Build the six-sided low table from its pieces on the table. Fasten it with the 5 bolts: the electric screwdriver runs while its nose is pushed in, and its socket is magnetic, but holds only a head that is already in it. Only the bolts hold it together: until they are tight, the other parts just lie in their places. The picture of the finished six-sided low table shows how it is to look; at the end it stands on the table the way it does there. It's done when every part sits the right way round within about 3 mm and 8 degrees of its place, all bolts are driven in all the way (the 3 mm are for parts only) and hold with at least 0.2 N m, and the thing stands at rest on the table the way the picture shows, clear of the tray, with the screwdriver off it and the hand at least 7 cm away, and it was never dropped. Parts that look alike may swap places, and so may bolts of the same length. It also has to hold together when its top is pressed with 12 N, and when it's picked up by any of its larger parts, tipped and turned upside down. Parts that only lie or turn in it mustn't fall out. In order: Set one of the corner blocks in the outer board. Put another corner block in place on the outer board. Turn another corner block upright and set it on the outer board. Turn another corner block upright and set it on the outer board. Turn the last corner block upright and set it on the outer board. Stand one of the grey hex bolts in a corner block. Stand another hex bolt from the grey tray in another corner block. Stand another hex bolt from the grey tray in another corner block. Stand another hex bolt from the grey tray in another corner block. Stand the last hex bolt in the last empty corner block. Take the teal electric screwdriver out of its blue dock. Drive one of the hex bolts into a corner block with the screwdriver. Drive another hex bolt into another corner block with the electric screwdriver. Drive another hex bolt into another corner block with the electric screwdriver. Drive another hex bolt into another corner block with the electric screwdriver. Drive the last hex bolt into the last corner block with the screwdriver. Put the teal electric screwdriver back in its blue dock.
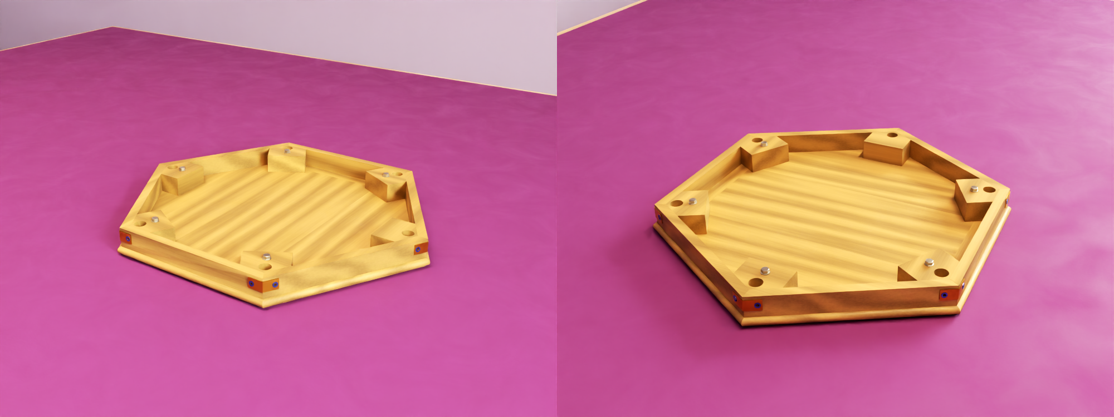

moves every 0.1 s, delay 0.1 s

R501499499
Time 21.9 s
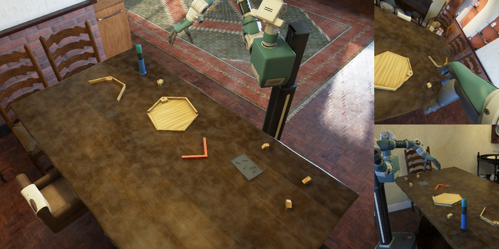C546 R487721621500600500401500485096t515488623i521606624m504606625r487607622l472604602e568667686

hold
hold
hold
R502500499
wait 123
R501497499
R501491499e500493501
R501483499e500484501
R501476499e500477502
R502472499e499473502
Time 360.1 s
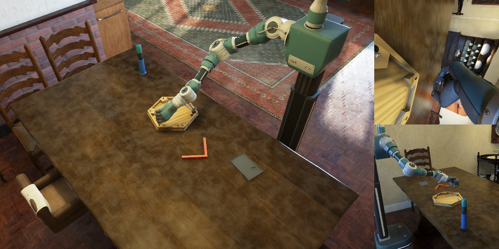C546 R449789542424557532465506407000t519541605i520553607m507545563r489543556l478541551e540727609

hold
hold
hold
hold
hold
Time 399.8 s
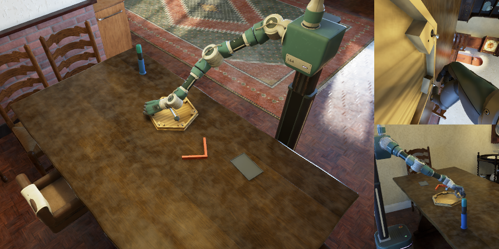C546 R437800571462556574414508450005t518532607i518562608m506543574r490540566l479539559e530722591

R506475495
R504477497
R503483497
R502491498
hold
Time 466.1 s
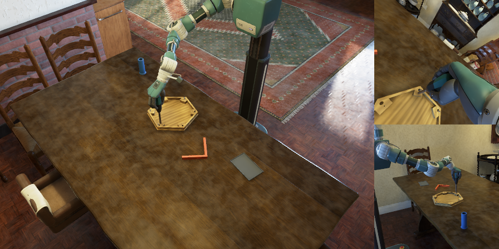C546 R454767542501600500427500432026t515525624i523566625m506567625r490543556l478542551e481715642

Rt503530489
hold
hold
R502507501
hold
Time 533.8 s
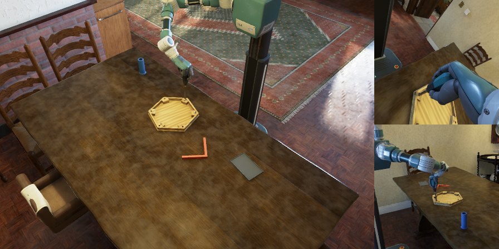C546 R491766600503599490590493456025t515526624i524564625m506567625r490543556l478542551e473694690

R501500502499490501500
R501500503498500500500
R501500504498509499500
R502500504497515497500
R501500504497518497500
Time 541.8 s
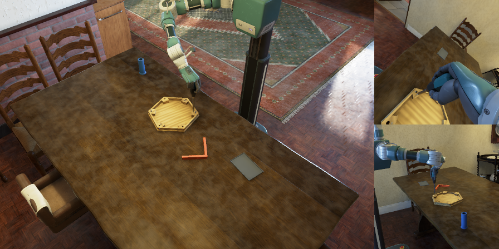C546 R502760565504600501567498426025t516526624i524564625m506567625r490543556l478542551e470691658

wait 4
R501498499
R500499499
R500499499
hold
hold
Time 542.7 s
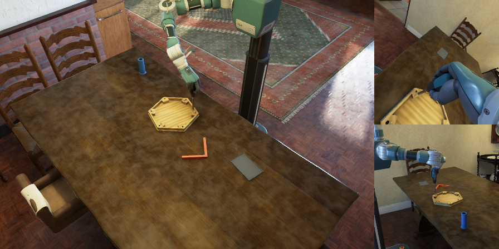C546 R502760565504600501567498426025t516526624i524564625m506567625r490543556l478542551e470691658

R502498500
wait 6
Rt501530489
hold
hold
hold
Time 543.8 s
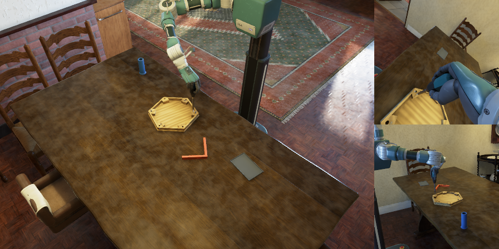C546 R502760565504600501567498426025t515526624i524564625m506567625r490543556l478542551e470691658

hold
hold
hold
hold
hold
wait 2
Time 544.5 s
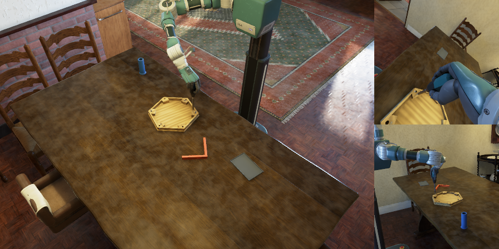C546 R502760565504600501567498426025t515526624i524564625m506567625r490543556l478542551e470691658

R502500500
R502501500
R502501500
R502501499
R501501499
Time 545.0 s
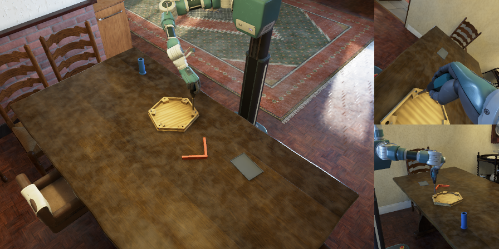C546 R502761564504600501567498426025t515526624i524564625m506567625r490543556l478542551e470692658

R501501500e500498497
R501501500
hold
R502501500
R502501500t502530489
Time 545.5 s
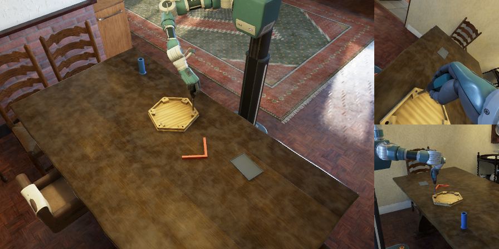C546 R502762564504600501567498426025t515526624i524564625m506567625r490543556l478542551e470691657

R503503500
R503503500
R503503500
R502501500
R503501501
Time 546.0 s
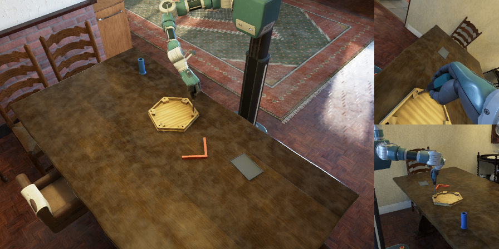C546 R502764564504600501567498426025t515526624i524564625m506567625r490543556l478542551e471692657

R502501501
hold
hold
R502499500
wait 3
R502501500
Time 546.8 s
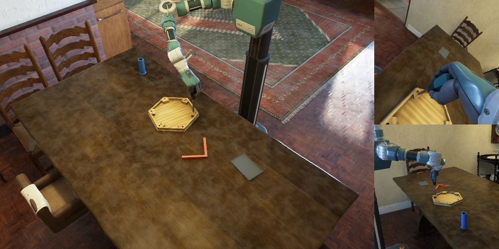C546 R503765565504600501567498426025t515526624i524564625m506567625r490543556l478542551e471693657

R502505500
R501507500
R501508500
hold
hold
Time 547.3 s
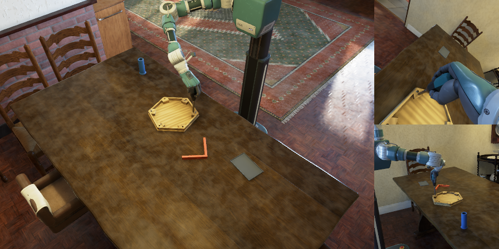C546 R503767564504600500567497426025t515526624i524564625m506567625r490543556l478542551e471694657

hold
hold
R501505501
hold
hold
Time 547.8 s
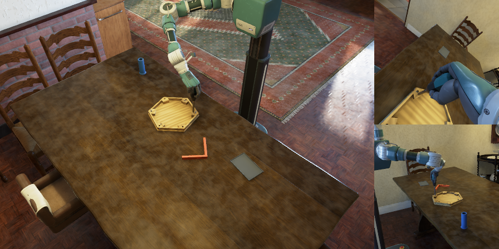C546 R503767564504600500567497426025t515526624i524564625m506567625r490543556l478542551e471695656

hold
hold
Ri497488496
hold
R502505502
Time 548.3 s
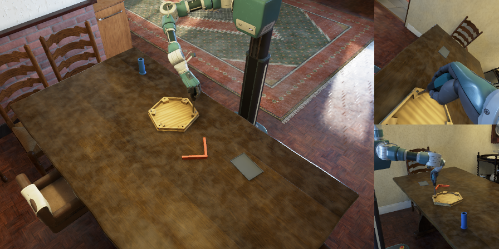C546 R503767564504600500567497426025t515526624i523564625m506567625r490543556l478542551e471695656

hold
hold
hold
R501505501
hold
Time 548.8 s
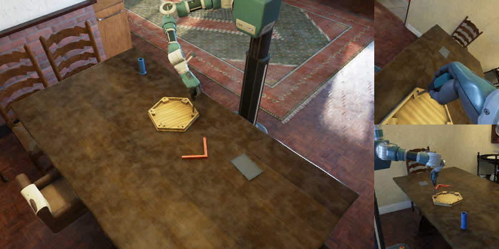C546 R503767564504600500567497426025t515526624i523564625m506567625r490543556l478542551e471695656

hold
hold
hold
hold
R501505502
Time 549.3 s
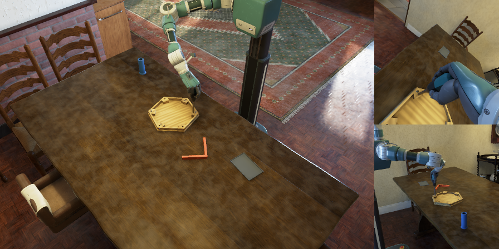C546 R503767564504600500567497426025t515526624i523564625m506567625r490543556l478542551e471695656

hold
R501505501
Rt501529489
hold
hold
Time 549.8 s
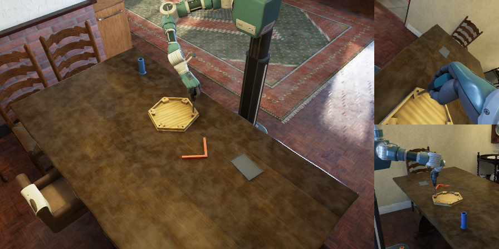C546 R503768564504600500567497426025t515526624i523564625m506567625r490543556l478542551e471695656

R502505502i499488497
hold
hold
R501505501
hold
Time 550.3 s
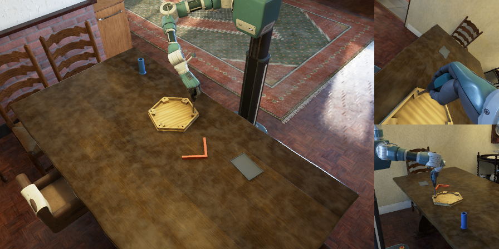C546 R503768564504600500567497426025t515526624i524564625m506567625r490543556l478542551e471695656

hold
hold
R501505502
hold
Rt502529490
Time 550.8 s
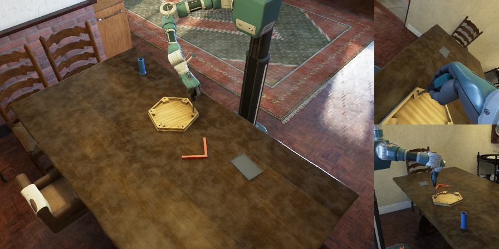C546 R503768564504600500567497426025t515526624i524564625m506567625r490543556l478542551e471695656

R502505501
hold
hold
R501505502
hold
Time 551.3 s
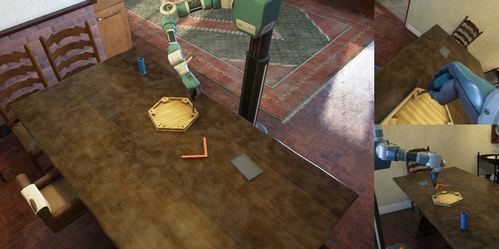C546 R503768564504600500567497426025t515526624i524564625m506567625r490543556l478542551e471695656

Ri497488496
R501505501t503529490
hold
hold
R502505502
